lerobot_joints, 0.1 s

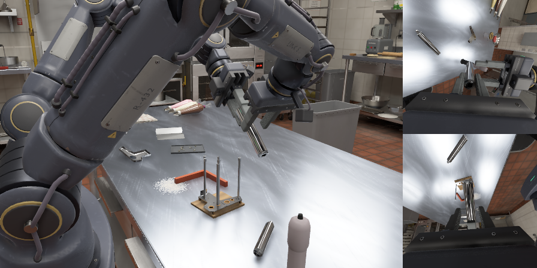R joints 12 32 27 85 6 62 99, 512 -61 318, 0 64 -77, -100 0 1, 42. L joints -1 35 16 86 25 55 1, 511 -17 325, -1 -76 -64, 1 -64 76, 24. Torso joints 530. Base. Camera 68 -685 529, 42 86 -30, 90 -44 0
{"right_j1.pos": 11.6, "right_j2.pos": 32.4, "right_j3.pos": 27.4, "right_j4.pos": 84.9, "right_j5.pos": 6.2, "right_j6.pos": 61.5, "right_j7.pos": 99.2, "right_grip.pos": 38, "left_j1.pos": -1.3, "left_j2.pos": 34.8, "left_j3.pos": 15.9, "left_j4.pos": 86.1, "left_j5.pos": 24.6, "left_j6.pos": 55.2, "left_j7.pos": 1.2, "left_grip.pos": 22, "t1.pos": 530.1, "forward.pos": 0.0, "left.pos": 0.0, "turn_left.pos": 0.0}

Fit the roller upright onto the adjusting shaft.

{"right_j1.pos": 13.1, "right_j2.pos": 29.7, "right_j3.pos": 27.4, "right_j4.pos": 83.0, "right_j5.pos": 5.1, "right_j6.pos": 66.7, "right_j7.pos": 96.9, "right_grip.pos": 38, "left_j1.pos": -1.4, "left_j2.pos": 34.6, "left_j3.pos": 15.4, "left_j4.pos": 85.9, "left_j5.pos": 24.2, "left_j6.pos": 55.7, "left_j7.pos": 1.7, "left_grip.pos": 0, "t1.pos": 530.1, "forward.pos": 0.0, "left.pos": 0.0, "turn_left.pos": 0.0}
